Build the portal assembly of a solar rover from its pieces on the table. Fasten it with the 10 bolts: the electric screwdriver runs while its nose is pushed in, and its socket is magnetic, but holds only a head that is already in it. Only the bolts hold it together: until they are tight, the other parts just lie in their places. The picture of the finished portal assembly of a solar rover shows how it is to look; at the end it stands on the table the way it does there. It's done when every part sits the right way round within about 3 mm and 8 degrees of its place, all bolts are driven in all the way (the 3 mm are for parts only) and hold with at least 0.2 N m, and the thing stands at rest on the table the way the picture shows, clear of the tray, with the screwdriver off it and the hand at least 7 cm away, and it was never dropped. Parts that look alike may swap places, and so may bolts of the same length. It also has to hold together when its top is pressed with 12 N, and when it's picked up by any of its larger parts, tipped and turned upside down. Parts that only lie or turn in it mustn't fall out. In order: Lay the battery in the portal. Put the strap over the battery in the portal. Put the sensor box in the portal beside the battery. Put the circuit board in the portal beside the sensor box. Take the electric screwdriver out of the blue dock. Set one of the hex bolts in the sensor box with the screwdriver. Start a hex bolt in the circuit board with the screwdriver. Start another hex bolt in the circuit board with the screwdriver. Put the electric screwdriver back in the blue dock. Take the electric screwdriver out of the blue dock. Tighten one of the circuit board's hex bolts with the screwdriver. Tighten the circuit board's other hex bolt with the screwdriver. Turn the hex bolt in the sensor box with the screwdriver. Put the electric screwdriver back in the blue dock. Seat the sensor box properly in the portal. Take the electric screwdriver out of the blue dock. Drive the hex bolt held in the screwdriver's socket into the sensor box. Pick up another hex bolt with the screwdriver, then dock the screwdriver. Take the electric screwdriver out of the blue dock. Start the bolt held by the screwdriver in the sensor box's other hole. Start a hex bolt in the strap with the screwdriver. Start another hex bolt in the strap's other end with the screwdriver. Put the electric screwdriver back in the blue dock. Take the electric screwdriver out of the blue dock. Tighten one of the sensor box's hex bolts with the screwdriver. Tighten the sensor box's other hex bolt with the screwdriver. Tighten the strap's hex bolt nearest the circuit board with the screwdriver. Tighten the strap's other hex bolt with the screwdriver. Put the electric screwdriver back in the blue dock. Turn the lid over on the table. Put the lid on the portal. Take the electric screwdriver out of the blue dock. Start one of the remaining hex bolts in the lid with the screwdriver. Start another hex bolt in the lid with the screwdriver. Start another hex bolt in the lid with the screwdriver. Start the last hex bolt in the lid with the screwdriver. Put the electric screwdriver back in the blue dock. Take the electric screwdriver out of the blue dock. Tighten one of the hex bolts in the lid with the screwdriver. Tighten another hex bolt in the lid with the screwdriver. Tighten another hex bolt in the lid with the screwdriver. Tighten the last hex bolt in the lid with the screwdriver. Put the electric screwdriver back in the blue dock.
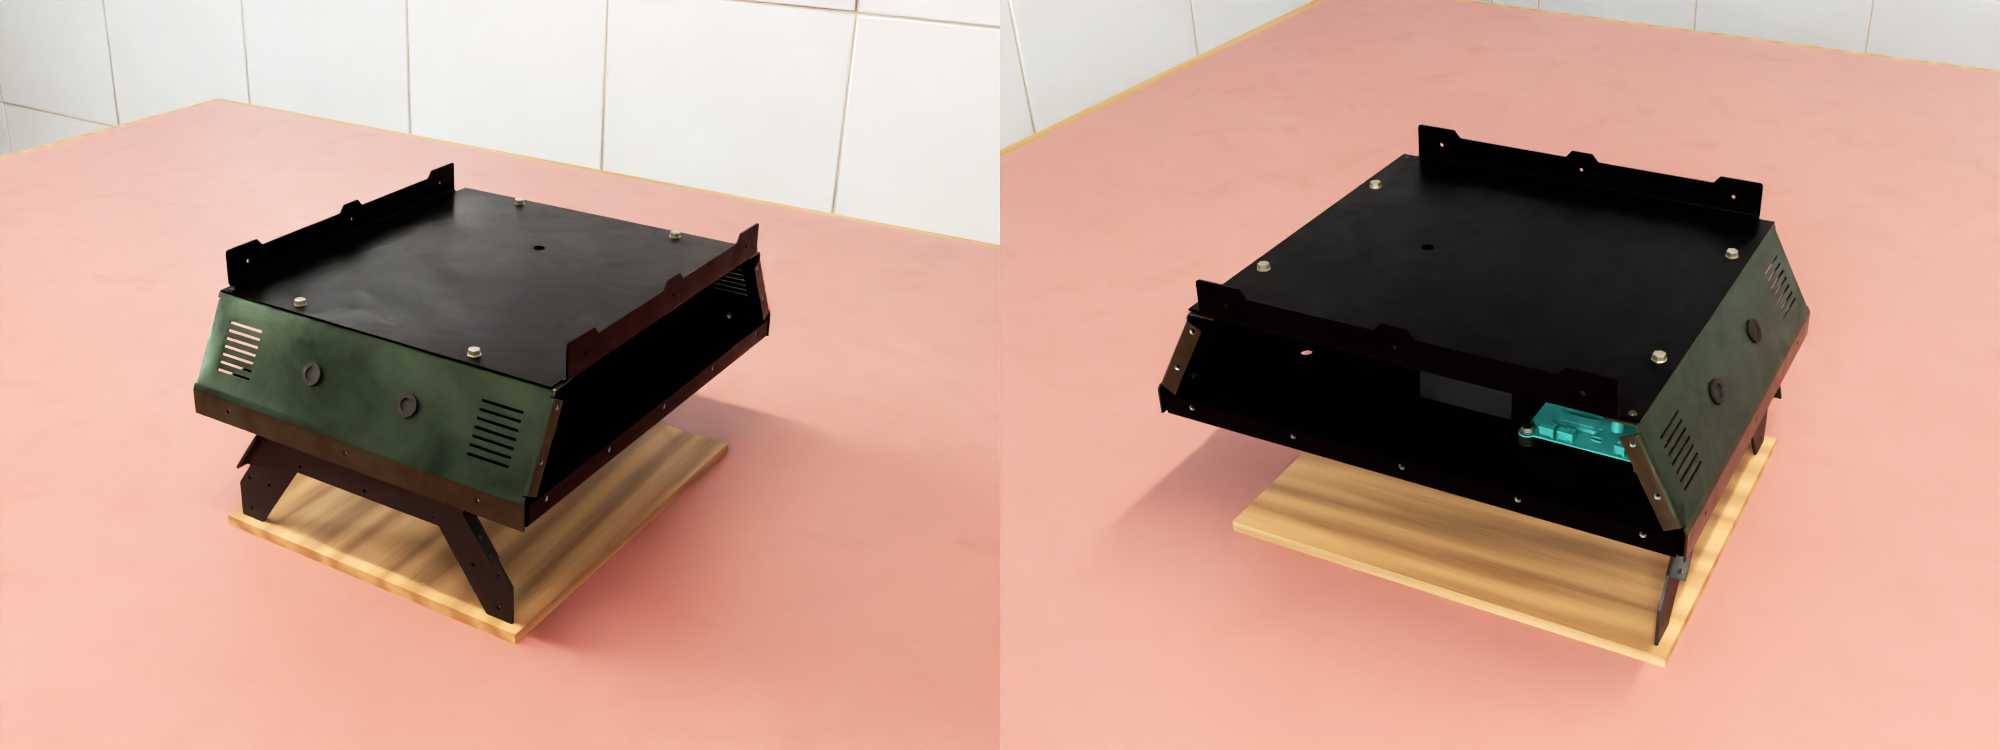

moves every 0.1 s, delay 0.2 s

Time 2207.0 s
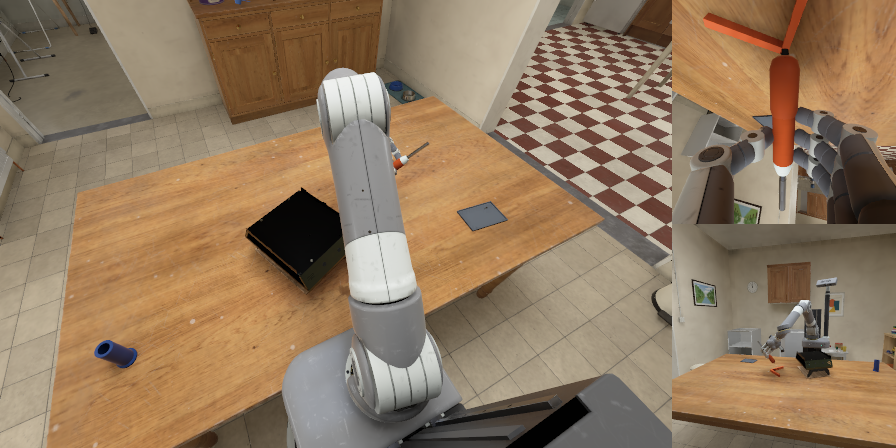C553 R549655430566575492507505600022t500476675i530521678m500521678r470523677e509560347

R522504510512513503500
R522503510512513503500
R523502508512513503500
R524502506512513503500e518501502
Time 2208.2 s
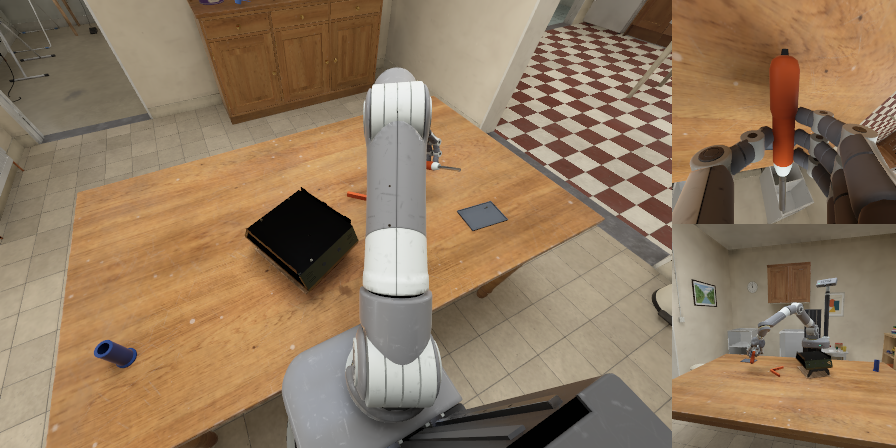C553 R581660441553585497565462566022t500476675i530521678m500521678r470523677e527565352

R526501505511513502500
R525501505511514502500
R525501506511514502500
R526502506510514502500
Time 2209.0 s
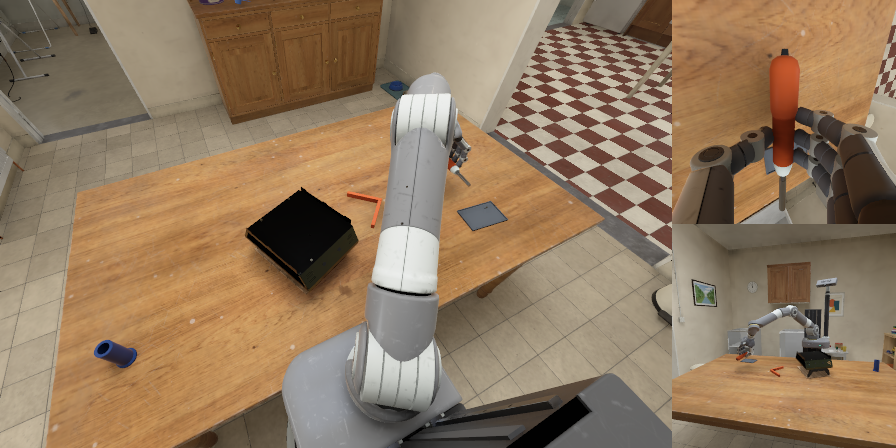C553 R604662445546589503587454517022t500476675i530521678m500521678r470523677e540571355

R529500495511514502500
R530499493511514502500
R530498493510514502500e518497494
R530499493510515503500
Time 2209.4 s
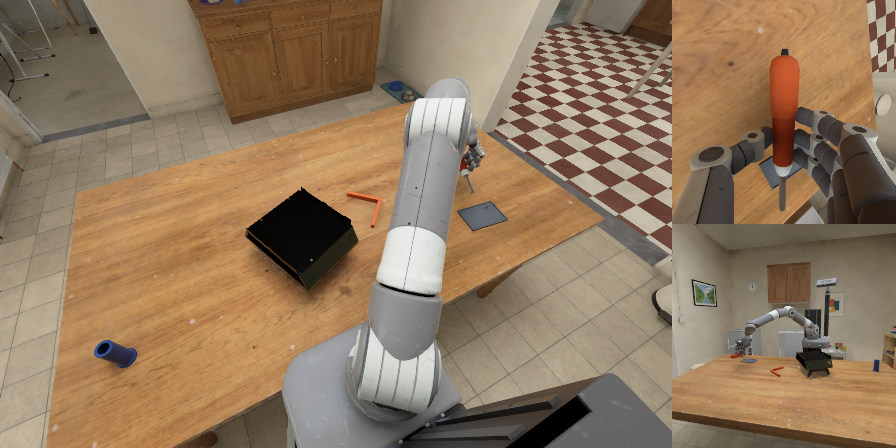C553 R617664444544589507589457490022t500476675i530521678m500521678r470523677e546572354

R530500493511515503500
R530500493510514502500
R529498494510514502500
R528498495510515502500
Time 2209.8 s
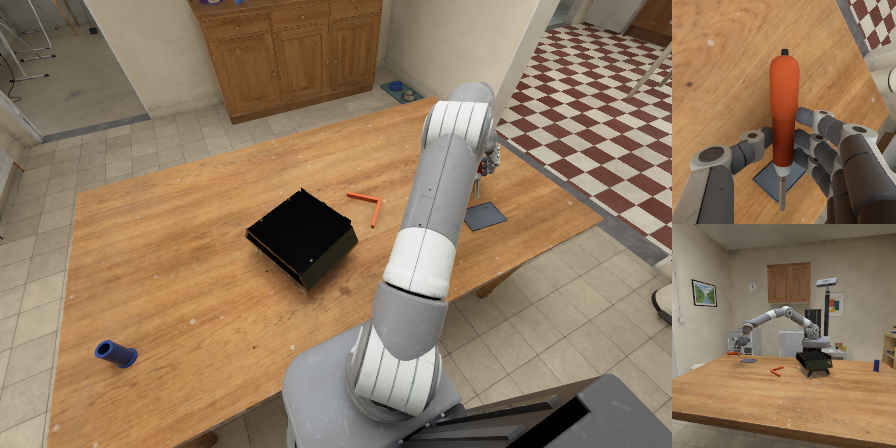C553 R631665441543590512586464463022t500476675i530521678m500521678r470523677e554573352

R529499494510515502500
R531499493511514502500
R532499491511514502500
R532498492510514502500
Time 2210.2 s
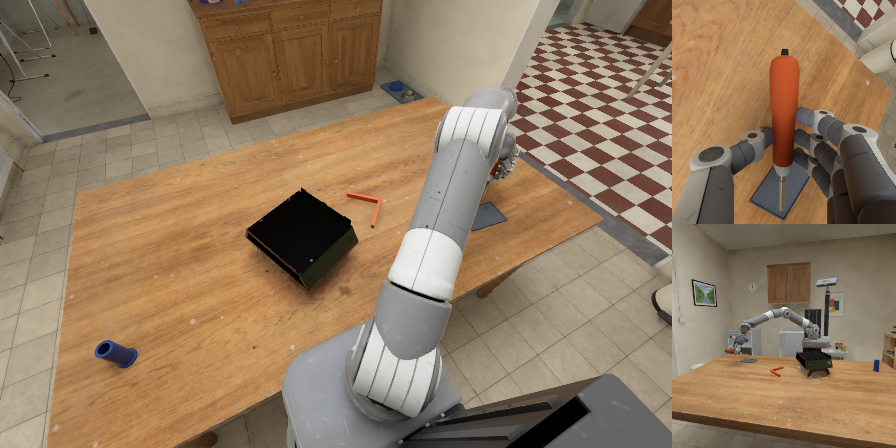C553 R644665439543589515575474439022t500476675i530521678m500521678r470523677e560575351

R532500493510514502500
R531502493510515502500
R529501494510514502500
R526501496509512502500
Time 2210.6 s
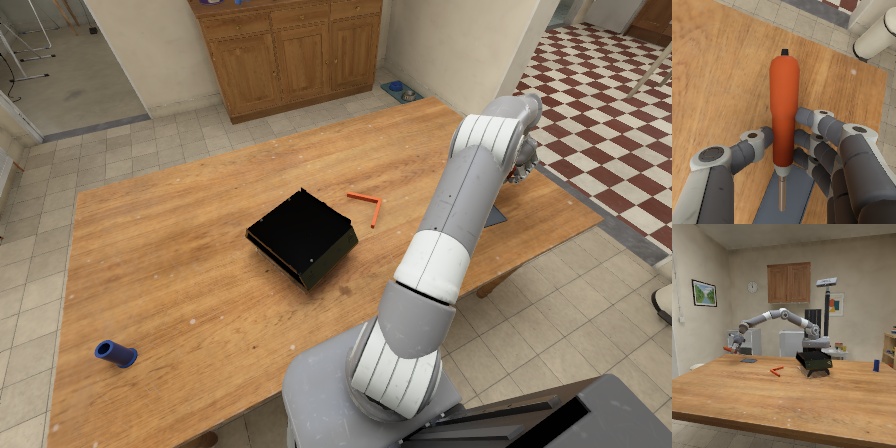C553 R658665435543588520560488421022t500476675i530521678m500521678r470523677e568578349

R519506497506509501500
R510513498504505500500
R503514499
R501512499
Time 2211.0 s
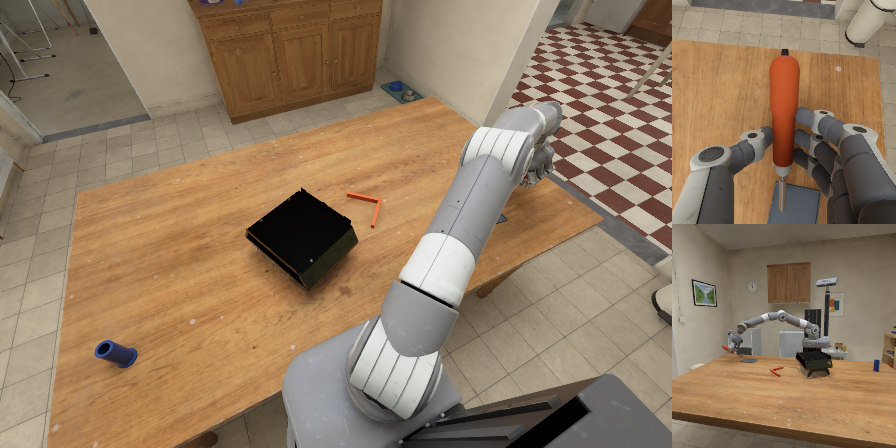C553 R669667434544587522544500410022t500476675i530521678m500521678r470523677e573583348

R500508499
hold
hold
hold
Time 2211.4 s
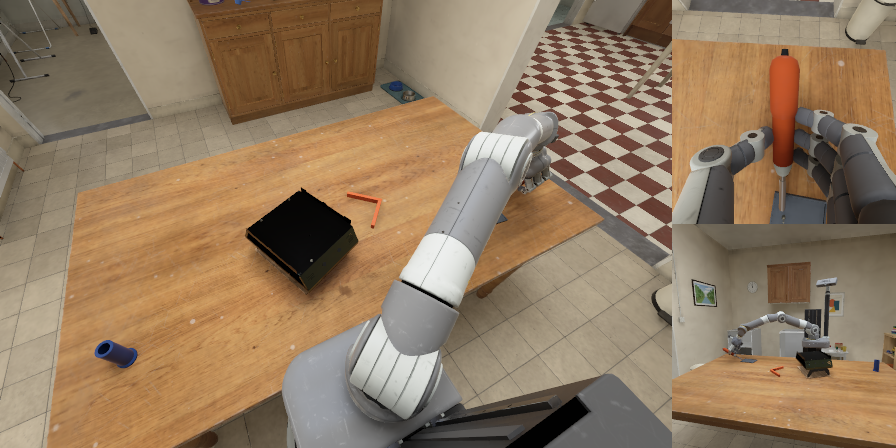C553 R670674433545586523543502410022t500476675i530521678m500521678r470523677e574586349

hold
R499499499500501500500
hold
hold
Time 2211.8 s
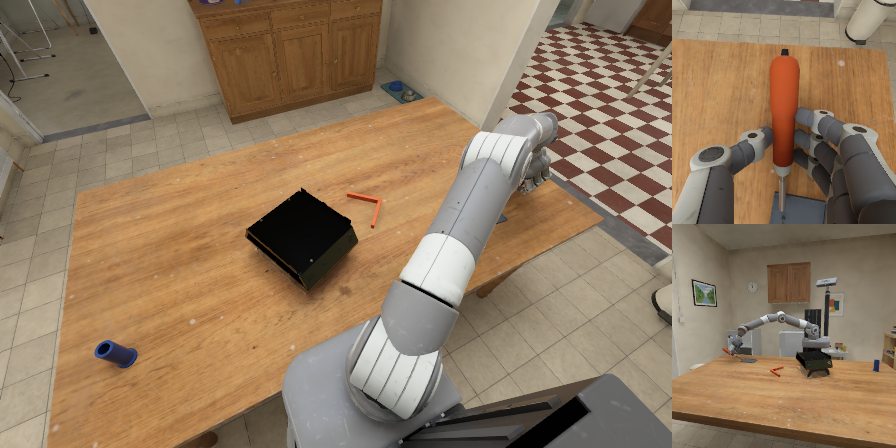C553 R670673433545586523543502410022t500476675i530521678m500521678r470523677e574586349

R500498500
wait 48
Ri500487495
hold
R499499499499500499500
R499499499497502498500
R497500499494504497500
R496500500491505496500
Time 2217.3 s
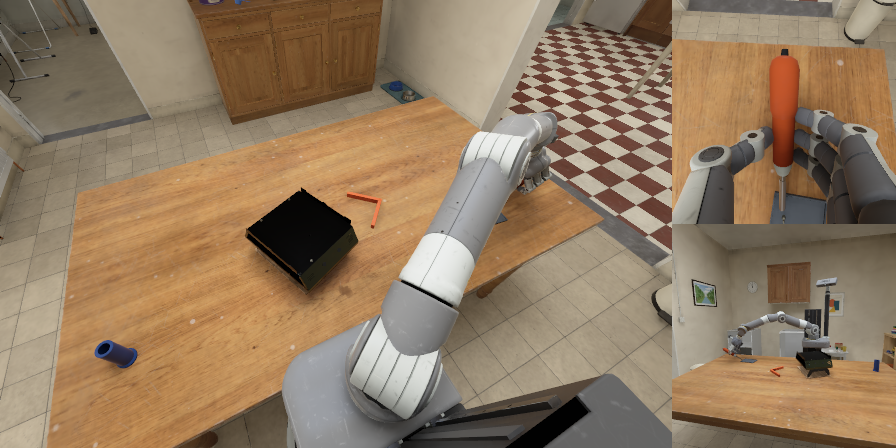C553 R670673433545586522542501409022t500476675i530521678m500521678r470523677e574586349

R496501499490506494500
R496500499490506494500
R495501499491505495500
R496503498494504497500
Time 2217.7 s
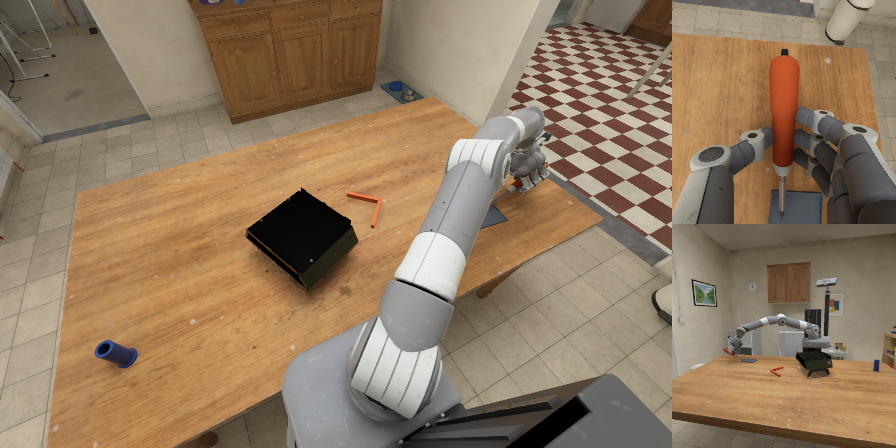C553 R669674432552585508535488407022t500476675i530521678m500521678r470523677e570593354

R496504498497502498500
R495503497
R493501496
R492499496
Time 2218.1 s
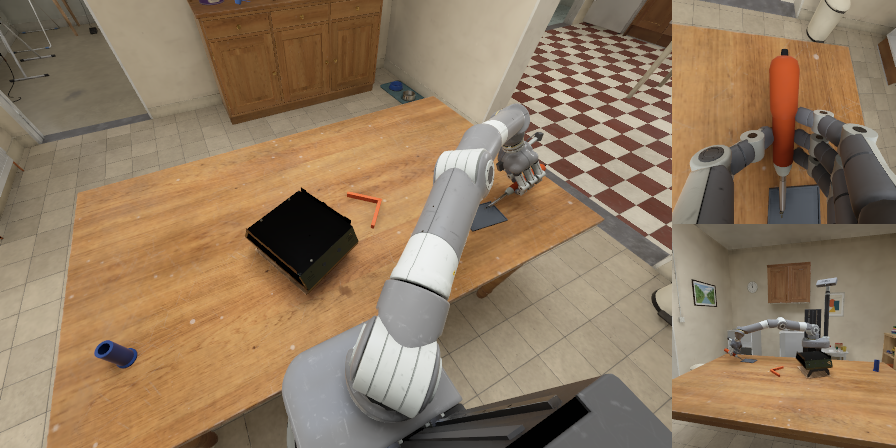C553 R667675431556583497529477407022t500476675i530521678m500521678r470523677e568601358

R491499496
R491499496
R492499496
R492500496
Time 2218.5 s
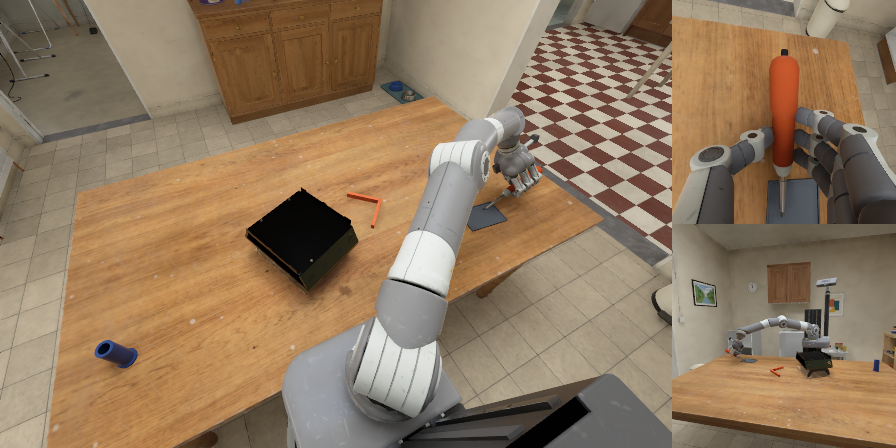C553 R664676430556583497529477407022t500476675i530521678m500521678r470523677e564596358

R492499497i500487496
R491498497
R492498496
R493499496
